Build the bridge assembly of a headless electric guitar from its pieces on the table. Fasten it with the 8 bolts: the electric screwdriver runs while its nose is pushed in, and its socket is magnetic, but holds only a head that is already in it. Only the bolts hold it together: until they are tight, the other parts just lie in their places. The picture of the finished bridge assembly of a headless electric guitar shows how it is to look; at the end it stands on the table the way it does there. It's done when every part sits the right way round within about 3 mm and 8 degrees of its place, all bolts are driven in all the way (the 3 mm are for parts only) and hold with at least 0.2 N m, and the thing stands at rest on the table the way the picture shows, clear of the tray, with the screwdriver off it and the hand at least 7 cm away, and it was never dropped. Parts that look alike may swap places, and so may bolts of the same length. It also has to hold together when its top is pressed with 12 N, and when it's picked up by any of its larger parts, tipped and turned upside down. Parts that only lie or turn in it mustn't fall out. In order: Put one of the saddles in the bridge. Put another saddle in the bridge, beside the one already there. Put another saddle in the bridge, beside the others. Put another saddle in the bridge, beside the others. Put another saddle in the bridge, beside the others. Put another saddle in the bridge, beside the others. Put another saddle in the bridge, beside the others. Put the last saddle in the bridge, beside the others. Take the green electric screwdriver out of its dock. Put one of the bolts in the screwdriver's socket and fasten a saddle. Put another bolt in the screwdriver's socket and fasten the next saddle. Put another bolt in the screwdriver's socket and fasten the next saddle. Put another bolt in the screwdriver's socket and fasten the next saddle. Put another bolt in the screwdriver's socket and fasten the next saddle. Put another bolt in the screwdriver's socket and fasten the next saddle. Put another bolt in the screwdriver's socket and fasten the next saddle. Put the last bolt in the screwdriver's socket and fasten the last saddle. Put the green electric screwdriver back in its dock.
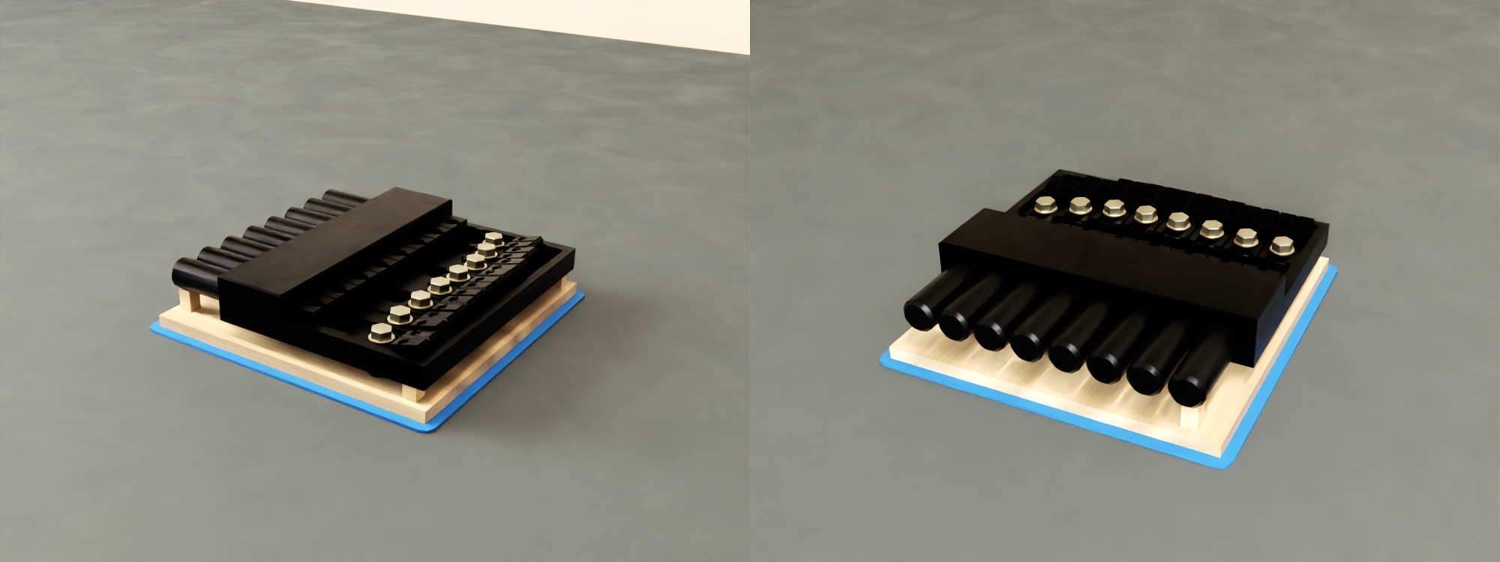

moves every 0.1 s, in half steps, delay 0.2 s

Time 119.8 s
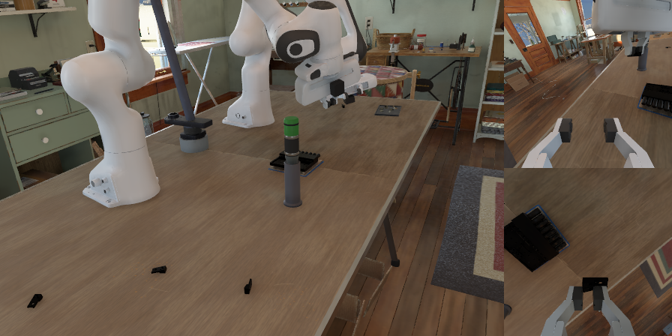C523 R551579539512596525586478545011e452467497 L581578582509508401403523493036e532464648

R439558465480466502500
R442560470481468504500
R448562473481468504500
R457564475483470506500
R464568480487476506500
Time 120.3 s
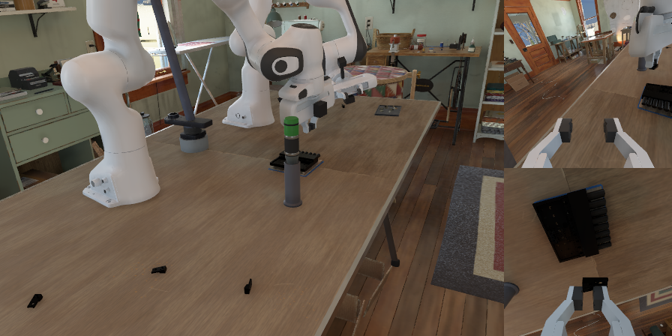C523 R536594530504599510568490573011e452467497 L581578582509508401403523493036e532464647

R474568483490482503500
R484562489494490501500
R492548495
R497524499
R500506500
